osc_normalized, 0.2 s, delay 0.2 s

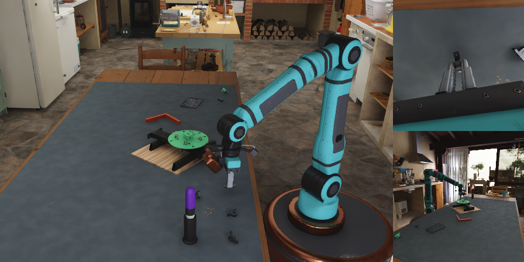R 484 297 44, 0 1 -100, -23 97 1, 12. Base. Camera 526 1553 846, 6 -90 -43, -100 -7 1

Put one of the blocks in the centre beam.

[0.174, -0.179, 0.120, 0.006, 0.002, 0.084, 0.87, 0.000, 0.000, 0.000]
